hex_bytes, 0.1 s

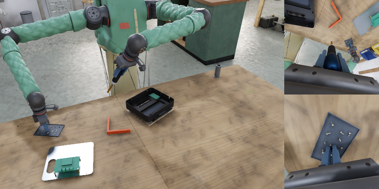R -576 898 967, 0 100 0, 53 0 -85, 7. L -130 559 996, -47 85 24, -69 -18 -70, 34. Camera 913, -1 57 82, 100 2 0

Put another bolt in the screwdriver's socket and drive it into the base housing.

8018018008027F47FFEBE800800800800800800FFB
